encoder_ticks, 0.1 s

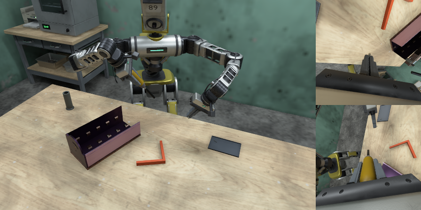R joints 96 39 -65 81 -57 101 -26, 450 -128 323, -20 54 -82, 95 -9 -29, 31. L joints 89 36 -91 74 -57 82 25, 489 116 135, -25 -49 -83, -11 -84 53, 2. Torso joints 331. Base. Camera 1357 -155 824, -81 11 -58, 13 99 1
3136,2495,1304,2967,1397,3201,1753,31,3061,2454,1008,2887,1398,2986,2328,2,331,0,0,2048

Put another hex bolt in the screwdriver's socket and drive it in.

3136,2495,1304,2966,1397,3202,1752,0,3030,2447,1064,2906,1421,2991,2140,0,331,0,0,2048
